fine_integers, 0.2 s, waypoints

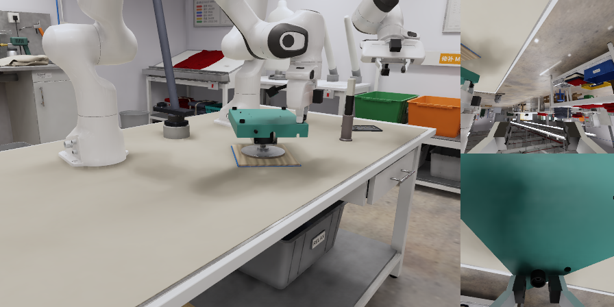R 534 -1 146, 0 -1 -100, -26 97 -1, 24. L 653 371 274, 33 -61 -72, 87 49 -2, 55. Camera 1067 -962 345, -61 74 -28, 77 64 2
53405,-135,14566,4109,-31106,95,2350,65299,37065,27374,12175,21076,-5133,5515

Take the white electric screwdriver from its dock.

53408,-136,15166,4120,-31090,87,2350,65416,38684,26167,12788,19538,-6367,5515
